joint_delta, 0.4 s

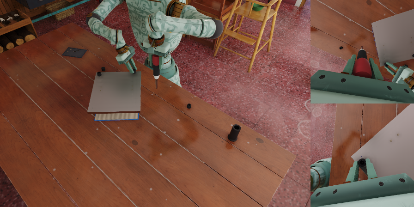R joints 85 -3 -81 83 -125 89 -48, 426 173 121, -11 41 -91, 96 26 0, 22. L joints 131 68 -100 99 -126 133 -3, 473 400 304, 0 0 -100, 25 -97 0, 37. Torso joints 245. Base. Camera 1098 976 972, -49 -46 -74, -68 74 -1

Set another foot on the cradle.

R497469494473494491509498 L502500500499500502499463
